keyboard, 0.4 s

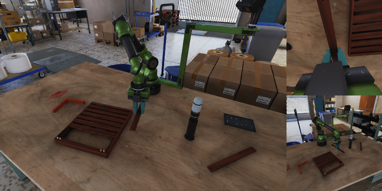R -16 476 601, 2 100 0, -98 2 22, 24. Camera 586, 0 54 84, 100 -1 0

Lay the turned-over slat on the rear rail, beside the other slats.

> a52 r3 s28 e27 l1 x3
